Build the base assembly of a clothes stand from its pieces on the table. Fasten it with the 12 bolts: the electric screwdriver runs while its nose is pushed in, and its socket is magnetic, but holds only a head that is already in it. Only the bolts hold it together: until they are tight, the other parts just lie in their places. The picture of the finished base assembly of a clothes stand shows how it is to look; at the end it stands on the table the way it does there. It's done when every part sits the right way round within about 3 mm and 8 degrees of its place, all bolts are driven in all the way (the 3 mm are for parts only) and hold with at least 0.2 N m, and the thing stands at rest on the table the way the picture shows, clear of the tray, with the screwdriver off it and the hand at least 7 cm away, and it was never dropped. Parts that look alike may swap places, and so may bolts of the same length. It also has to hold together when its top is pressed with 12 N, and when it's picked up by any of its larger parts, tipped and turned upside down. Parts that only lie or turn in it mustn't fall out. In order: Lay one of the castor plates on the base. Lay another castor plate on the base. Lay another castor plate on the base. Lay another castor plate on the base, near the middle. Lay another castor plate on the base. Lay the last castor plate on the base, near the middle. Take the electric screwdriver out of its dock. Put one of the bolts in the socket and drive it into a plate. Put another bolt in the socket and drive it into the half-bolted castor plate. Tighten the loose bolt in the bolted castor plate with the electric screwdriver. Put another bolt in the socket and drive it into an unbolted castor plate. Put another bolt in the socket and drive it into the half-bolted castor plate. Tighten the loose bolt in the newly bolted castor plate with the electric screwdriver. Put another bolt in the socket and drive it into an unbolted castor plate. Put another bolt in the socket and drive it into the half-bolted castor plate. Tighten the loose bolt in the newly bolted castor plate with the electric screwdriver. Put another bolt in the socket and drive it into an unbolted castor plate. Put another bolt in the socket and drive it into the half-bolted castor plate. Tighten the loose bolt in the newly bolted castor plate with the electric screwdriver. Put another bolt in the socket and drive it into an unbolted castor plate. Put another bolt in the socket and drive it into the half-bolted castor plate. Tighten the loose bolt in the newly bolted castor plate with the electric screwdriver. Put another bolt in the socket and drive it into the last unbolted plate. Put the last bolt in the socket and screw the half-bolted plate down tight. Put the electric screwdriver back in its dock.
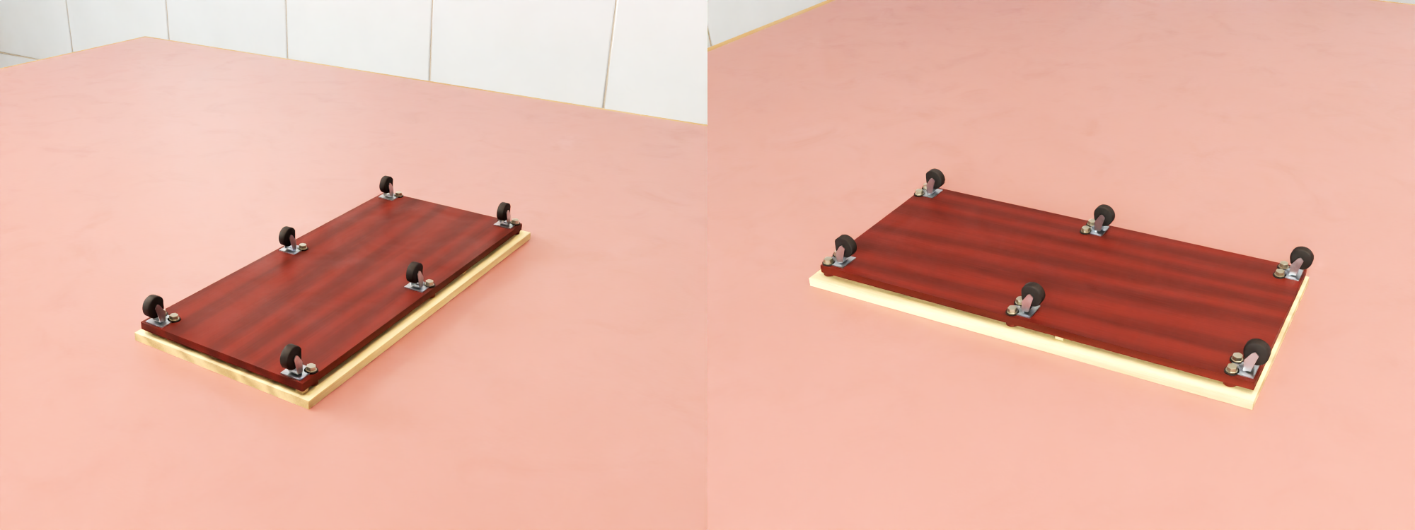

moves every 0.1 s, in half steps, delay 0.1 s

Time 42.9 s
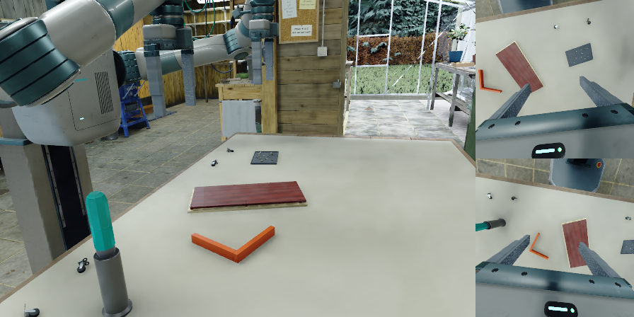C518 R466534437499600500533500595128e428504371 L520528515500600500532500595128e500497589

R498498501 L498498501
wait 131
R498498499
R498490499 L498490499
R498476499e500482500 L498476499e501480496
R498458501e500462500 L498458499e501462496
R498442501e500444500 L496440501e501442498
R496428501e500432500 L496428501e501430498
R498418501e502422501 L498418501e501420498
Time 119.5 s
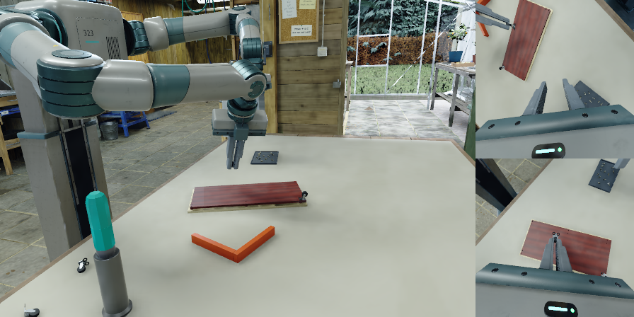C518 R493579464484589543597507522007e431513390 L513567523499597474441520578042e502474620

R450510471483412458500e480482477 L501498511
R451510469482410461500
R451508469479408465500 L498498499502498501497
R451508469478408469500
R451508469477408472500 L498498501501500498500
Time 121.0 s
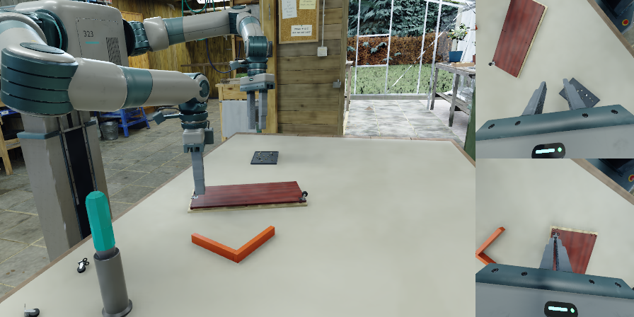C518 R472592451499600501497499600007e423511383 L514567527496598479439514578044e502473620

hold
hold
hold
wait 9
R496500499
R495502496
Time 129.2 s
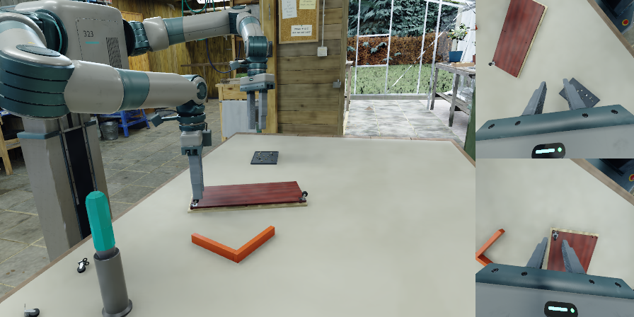C518 R471590450499600501499499600038e421510382 L514567527496598479439514578044e502473620

R467464455494556513504
R457480441493576517500
R449492433490590520500
R448500429486596521497
R447502426483598522500
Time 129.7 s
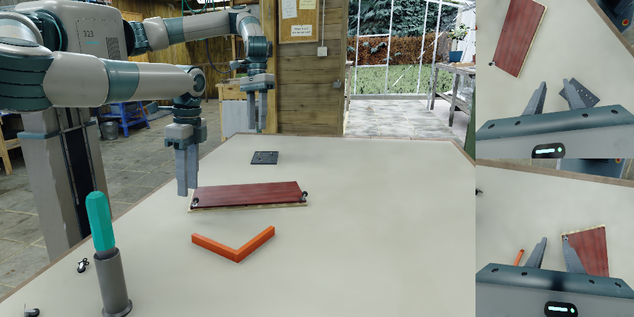C518 R464586439489599499546506589042e415508377 L514567527496598479439514578044e502473620

R447502426479596521509
R443502425477596520500e464492481
R445502425474596519500
R445502425470596518500
R447500426467594520500
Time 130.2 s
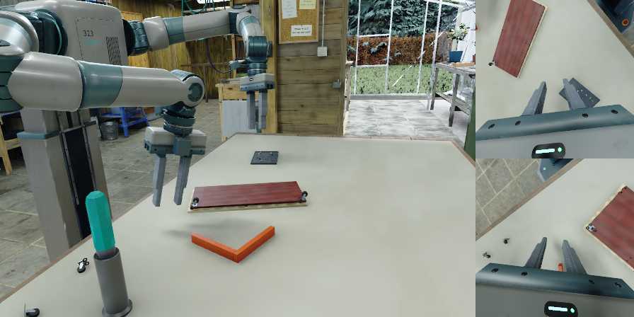C518 R454587424473596496588526540041e407507373 L514567527496598479439514578044e502473620

R446500428463594518500
R446502428461592518504
R445504430458592517500
R445506430456590516500
R444504429451588517500
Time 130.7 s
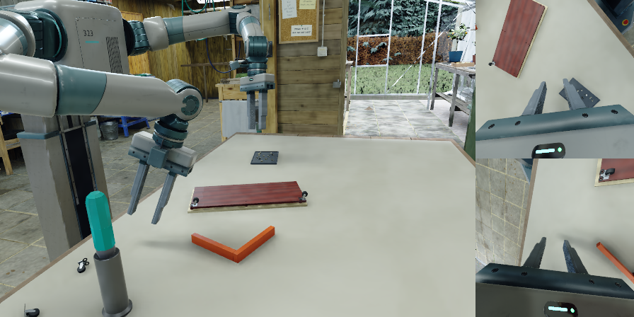C518 R443588410458591494588539473045e401507371 L514567527496598479439514578044e502473620

R444502427449588516500e481496492
R445502430447584516500
R447500432448580514503e488486492
R450506442455566512500e492482493
R454518457467544507500
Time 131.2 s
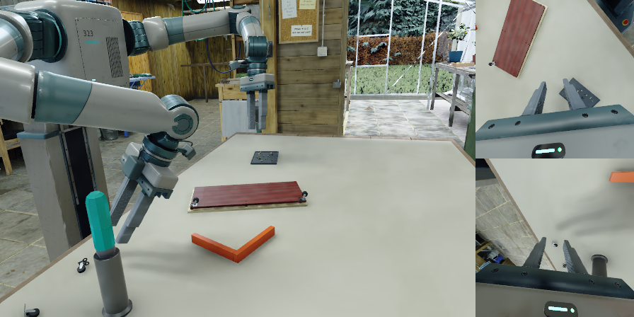C518 R433589396445583492553528420045e397505369 L514567526496598479439514578044e502473620

R462524474480524505500
R470526487491510502503
R479520494498504501503
R484518499500500500496
R487514500500500500500
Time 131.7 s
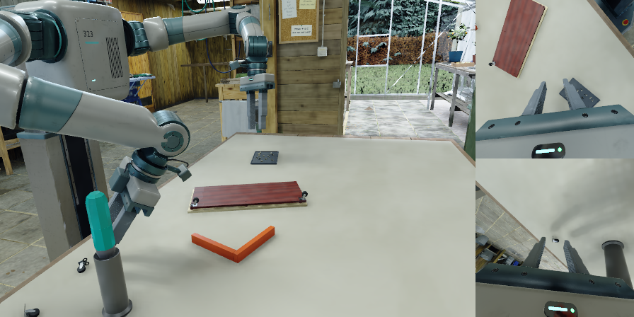C518 R427594392442581491544522413044e394506368 L514567527496598479439514578044e502473620

hold
hold
hold
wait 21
R496500501500500500484
R491506502
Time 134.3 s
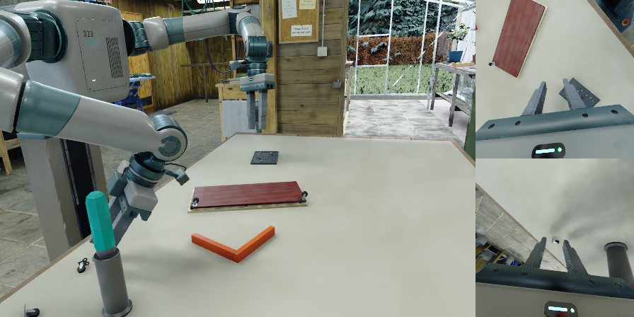C518 R427595392442581491544522413041e394506368 L514567527496598479439514578044e502473620

R487510502500502500486
R482514503
R480516503500502500496
R482514503
R485512502
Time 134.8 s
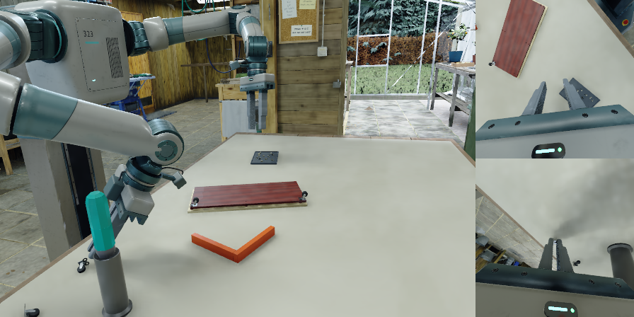C518 R424597393442581492543522412009e392507368 L514567526496598479439514578044e502473620

R489508501
R494508500
R494506500
R494506500
R494504500
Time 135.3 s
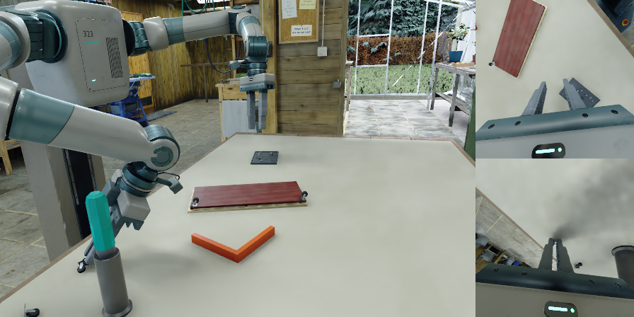C518 R422599393442581492543522412009e391508368 L514567527496598479439514578044e502473620

R494502500
hold
R498500501
R498500501498500499491
hold
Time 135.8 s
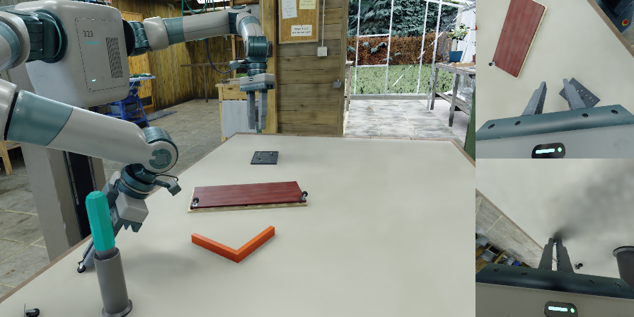C518 R422600392442581492543522412009e391508368 L514567527496598479439514578044e502473620

hold
hold
hold
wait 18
R500486500 L497498497498500499500
R500468500 L497500489496502501503
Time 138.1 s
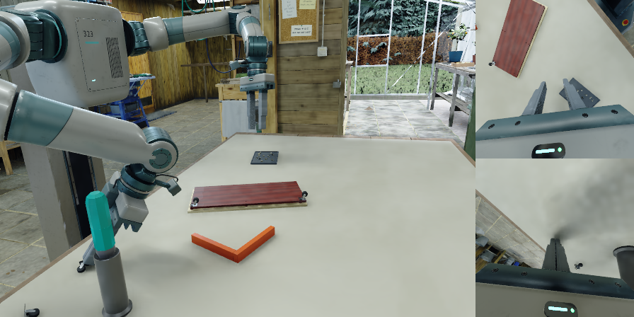C518 R422600392442581491543521412000e391508368 L514567527496598479439514578044e502473620

R506446508507496498500 L495500476493502502500
R515432519514490494500 L494500463489504503500
R534434533531476488500 L492500450486506504495
R555450547545462482500e505474497 L489500436482506505494
R573466557557448475500 L488500426479508506500
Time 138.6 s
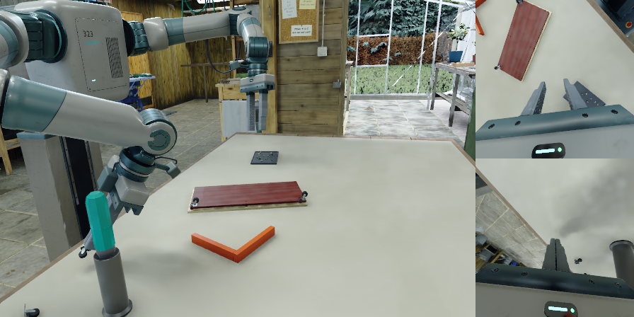C518 R425590395446584495550528418000e389503366 L513568520494596474440518578041e504476617

R583476566563440470500 L488498421477508506500
R588482569562436466500 L486498419477508506500
R589482572561436462500 L486494419477508506500e512528466
R589484574558434459500 L484496418476508505500
R589484572555434456500 L486496419476506505497
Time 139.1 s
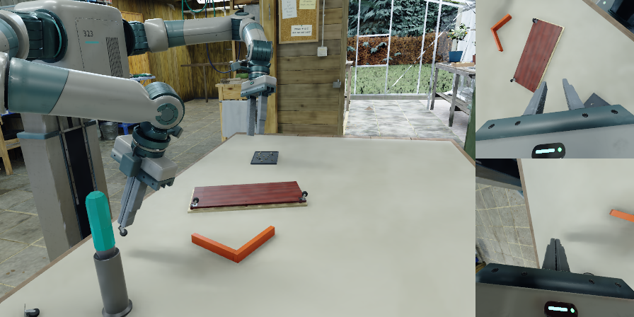C518 R441586408463592513583539460000e391502367 L511567504488591461444526578041e506481611

R591484573551432453500 L486498419476506503507
R593482573548432449500 L487494417476506503500
R593480573545434446500 L486496419476506503500
R591478574542434443500 L487496417476508505497
R589478574538434440500 L486498419476506503500e505546460
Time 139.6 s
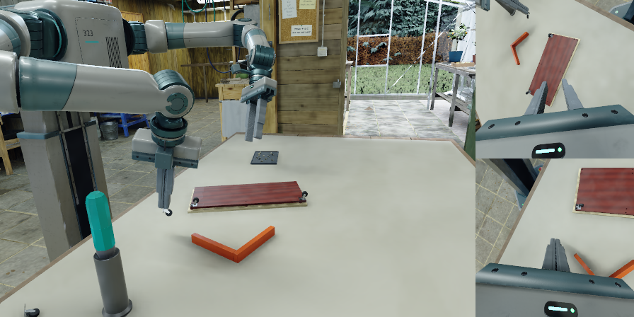C518 R460583422483593532598514513000e394506368 L509567488483584448446537576038e508489604

R591476574537434436500 L486498419474506503500
R591474574534436435500 L488498421476506503500
R591472573530438432500 L490500428476506503500
R591472574525440428500 L491502437480504503500
R587472573524440426500 L493508452485502502500
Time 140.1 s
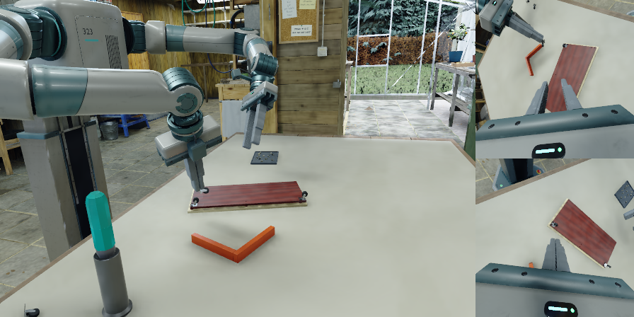C518 R478579436503586551579467552000e397511371 L507567472478574436448547572035e508499597

R585472573520444425500 L492512462
R579472571517448426500e524544517 L490516470
R567480563512460439500 L491516474e502514471
R550494550507472454500 L489516480
R534506541504484472500 L494512486
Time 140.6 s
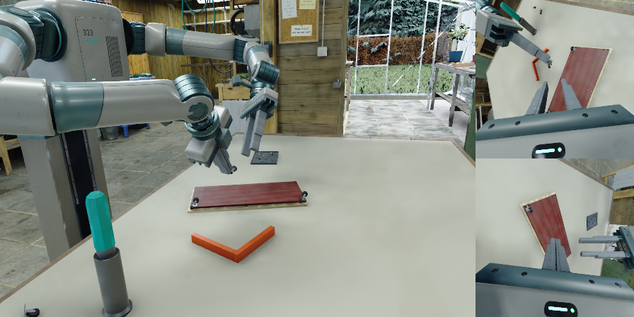C518 R494574450520573565533432566000e401519374 L505570465477571433449550570035e508503592

R520518533 L494510492
R509518526 L493508494
L495506494
L496506493
L496506493
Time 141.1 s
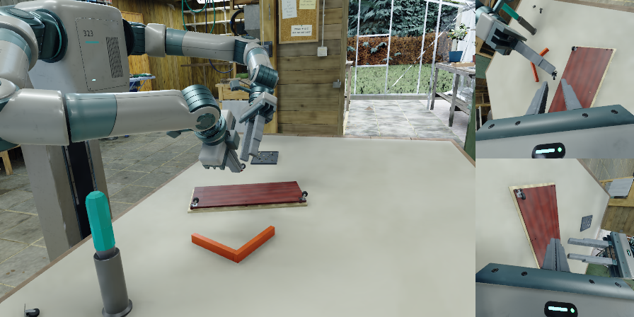C518 R497577455523570567523429566000e403522376 L505572463477571433449550570035e508503589

L495504494
hold
hold
hold
hold
R499498502
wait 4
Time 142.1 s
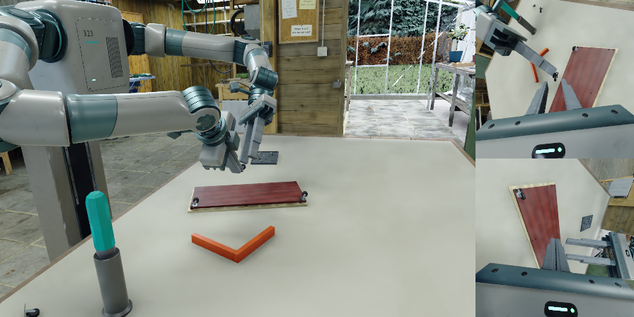C518 R497577455523570567523429566000e403522376 L504573462478571433449550570035e508504588

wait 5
L499498502500502500486
L498502499
L495510494500500500493
L495514490
L495514490
L495512490
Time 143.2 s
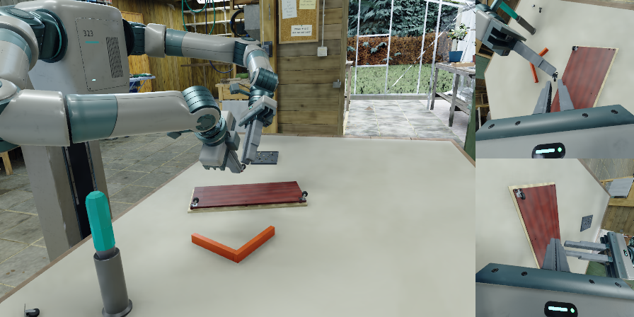C518 R497577455523570567523429566000e403522376 L504575461477571433449550570016e508505587

L494510492
L493508494
L495506494
L495506494
L495506494
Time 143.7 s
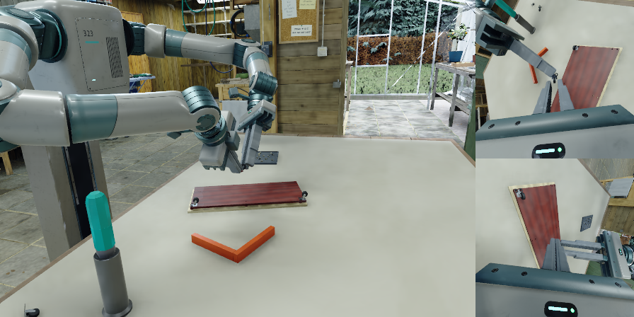C518 R497577455523570567523429566000e403522376 L503577459477571433449550570016e508506585

L495504496
hold
hold
L498498501498500499484
hold
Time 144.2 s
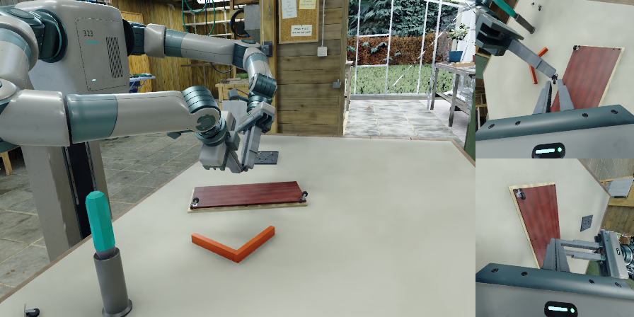C518 R497577455523570567523429566000e403522376 L503578458477571433449550570016e508507584

hold
L499498502500500500500
hold
hold
hold
hold
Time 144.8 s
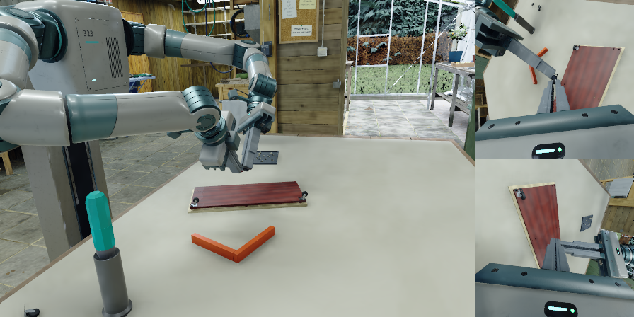C518 R497577455523570567523429566000e403522376 L503578458477571433449550570007e508507584

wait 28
R497498503500500500514
R497498503500500500509
hold
hold
R499498502500500500507
R498490493
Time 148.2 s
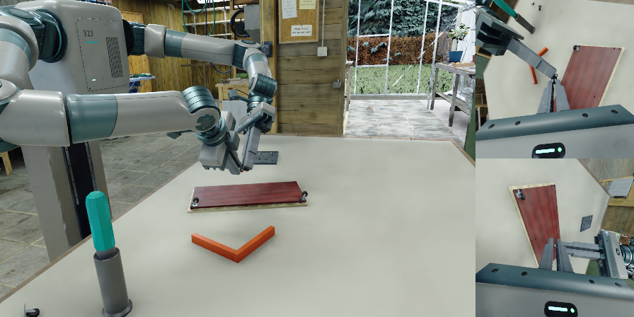C518 R497577455523570567523429566009e403522376 L503578458477571433449550570007e508507584

R494476479500500500510
R484462462498502501500 L504492509502502499500
R472454446495502503503 L515484521506502495500
R453464432489506509500 L542488535517508486500
R430484419481512515500 L575500549533516474500
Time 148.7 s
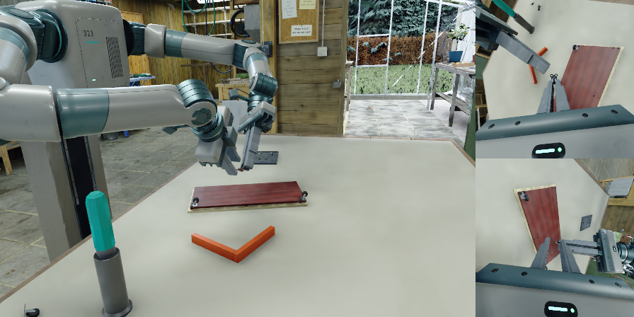C518 R495572449523571566525430567027e398517373 L504577459478572434450549571007e508505585

R410504409473518521500 L605512560548526464500e507428433
R397516403468520524504 L625520566560532459500
R393518402464522525500 L632520570566536459500
R391522403464524525500 L633520574568538459500
R389522403462526524500 L625518570566536465500
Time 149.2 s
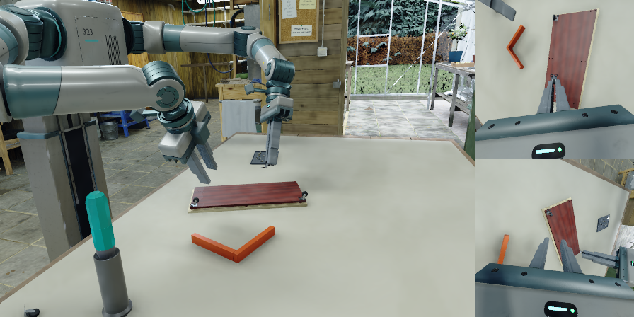C518 R477573430519585549542448575031e383508366 L525581471487593465475531592007e509493570

R387520400462526524504 L613520562559532469500
R386518398460526522500 L585526546546524478500
R389518397461526520500 L552536528
R388520398461528518500 L525538516515508492500
R392522398460528515504 L510536509
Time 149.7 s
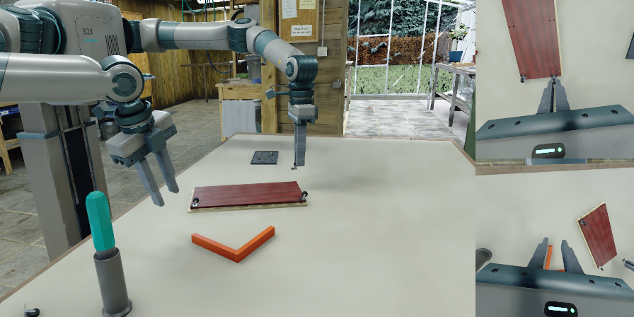C518 R458578412513596525560473576035e370502364 L543585479498600497495503600007e506492554

R392522398460528515500 L503530505
R392520398459528513500 L501524502
R390518399459528513500 L499518502
R388518398457528510504
R386516398458528509500
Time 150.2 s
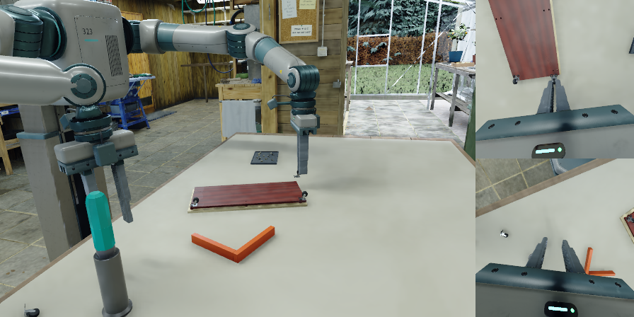C518 R434583390505600494576501565043e352497363 L544592480500600500496500600007e504496551

R384514397458528507500
R393514404459526505500
R402516413463524504500
R429524429472518502500
R457532448483512501504
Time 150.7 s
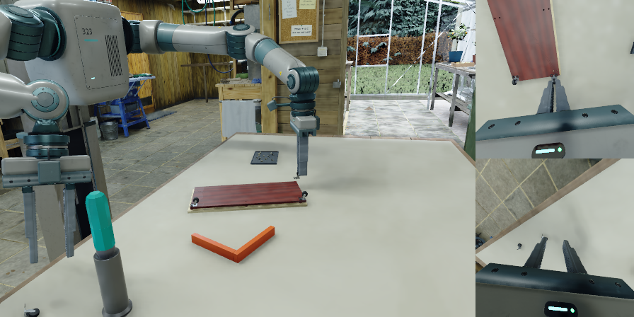C518 R415586372498595469585518549043e341493365 L544592480500600500496500600007e504496551

R479534467
R492530479496502501500
R495522488498500499497
R498518491
R497512495
